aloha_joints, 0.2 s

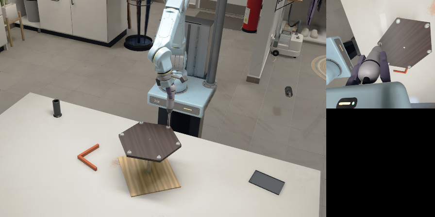R joints -15 17 -8 107 7 66 65, 496 130 387, -1 32 -95, 100 1 -1, 34. Torso joints 589. Base. Camera 1850 564 1266, -79 -27 -56, -36 93 6
[-0.266, 0.294, -0.138, 1.872, 0.126, 1.160, 1.132, 0.47, 0.589, 0.000, 0.000, 0.000]

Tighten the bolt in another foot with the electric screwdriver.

[-0.265, 0.300, -0.138, 1.871, 0.132, 1.153, 1.130, 0.01, 0.588, 0.000, 0.000, 0.000]
